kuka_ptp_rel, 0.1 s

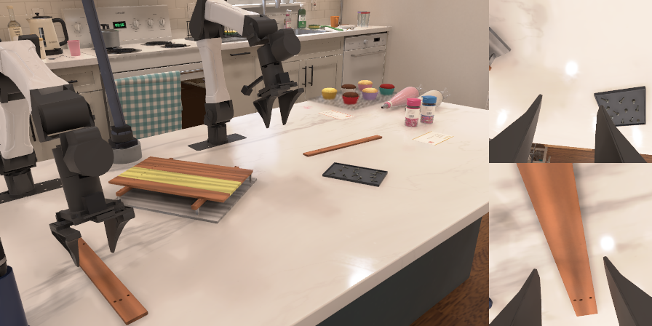R joints 4 37 73 53 90 2, 518 -265 800, 29 1 -96, -5 100 0, 59. L joints -2 -10 113 53 86 -9, 346 305 888, 41 -6 -91, 14 99 0, 51. Camera 1176 -420 1209, -75 55 -37, 60 80 -3

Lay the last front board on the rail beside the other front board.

R: PTP_REL {A1 -0.01, A2 0.03, A3 0.41, A4 -0.52, A5 -0.01, A6 0.00}
